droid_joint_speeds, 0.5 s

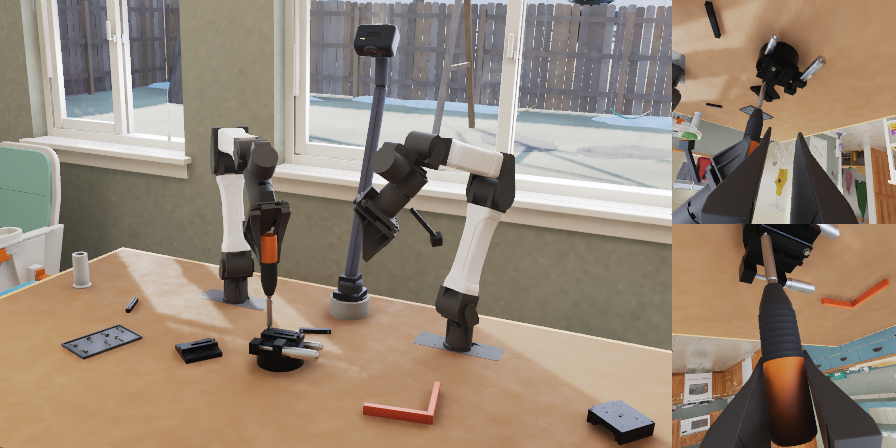R joints 45 -15 103 47 90 0, 298 -62 225, 50 50 -71, -70 71 0, 36. L joints 25 -20 94 73 64 -34, 259 149 258, 25 -60 -76, 92 39 -1, 24. Camera 1555 667 728, -87 -40 -28, -42 91 2

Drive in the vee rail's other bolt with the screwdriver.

[0.00, 0.00, 0.01, -0.01, 0.00, 0.00, 0.65, 0.00, 0.00, 0.00, 0.00, 0.00, 0.00, 0.68]
